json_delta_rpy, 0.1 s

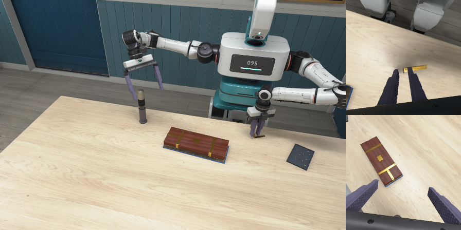R 387 -462 281, 30 35 -89, 67 -74 -7, 128. L 271 77 32, 0 0 -100, -42 91 0, 23. Base. Camera 1331 -130 938, -76 -17 -62, -22 97 0

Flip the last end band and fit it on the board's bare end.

{"left": {"position": {"x": -0.8, "y": 0.4, "z": -2.1}}}
